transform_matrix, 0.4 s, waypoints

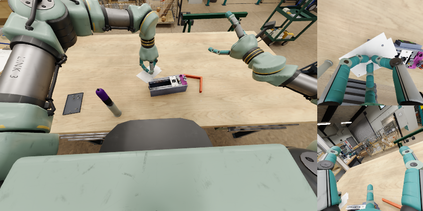R 596 -335 315, 95 31 4, 17 -43 -89, 142, tips 0 -82 146, 71 41 146, -71 41 147. L 556 21 148, 0 1 -100, 72 -69 -1, 7, tips 0 12 144, 10 -6 144, -10 -6 144. Base. Camera 92 -6 572, 49 -2 -87, -5 -100 0
right matrix: 0.258 0.172 0.951 0.596 -0.849 -0.430 0.308 -0.335 0.462 -0.886 0.035 0.315; gripper: 0.142; thumb: 0.000 -0.082 0.146; index: 0.071 0.041 0.146; middle: -0.071 0.041 0.147
left matrix: 0.695 0.719 0.000 0.556 0.719 -0.695 0.011 0.021 0.008 -0.008 -1.000 0.148; gripper: 0.007; thumb: 0.000 0.012 0.144; index: 0.010 -0.006 0.144; middle: -0.010 -0.006 0.144
base: 0.000 0.000 0.000

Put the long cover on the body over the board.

right matrix: 0.258 0.172 0.951 0.596 -0.849 -0.429 0.308 -0.335 0.461 -0.887 0.035 0.315
left matrix: 0.415 0.910 0.000 0.553 0.910 -0.415 0.012 0.013 0.011 -0.005 -1.000 0.145; gripper: 0.000; thumb: 0.000 0.011 0.144; index: 0.004 -0.005 0.142; middle: -0.004 -0.004 0.141
